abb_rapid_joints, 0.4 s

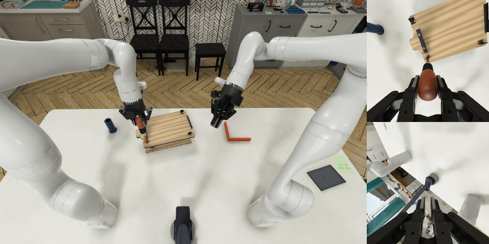R joints 146 -41 113 93 -9 90 -12, 327 -134 1083, -63 44 -65, 12 -77 -63, 11. L joints 19 9 -6 106 1 65 -21, 379 186 1024, 0 0 -100, -7 -100 0, 34. Camera -84 -1 1581, 63 -1 -77, -1 -100 0
T_ROB_R: MoveAbsJ [146.2,-40.9,112.6,92.6,-8.5,90.0,-12.0], vmax, fine, tool0;
T_ROB_R: g_MoveTo 11.0;
T_ROB_L: MoveAbsJ [19.1,8.7,-5.5,105.7,0.7,65.4,-20.9], vmax, fine, tool0;
T_ROB_L: g_MoveTo 34.3;

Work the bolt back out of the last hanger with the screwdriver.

T_ROB_R: MoveAbsJ [150.1,-42.0,109.0,86.8,0.0,93.8,-4.2], vmax, fine, tool0;
T_ROB_R: g_MoveTo 15.0;
T_ROB_L: MoveAbsJ [19.1,8.7,-5.5,105.6,0.8,65.4,-20.9], vmax, fine, tool0;
T_ROB_L: g_MoveTo 0.0;
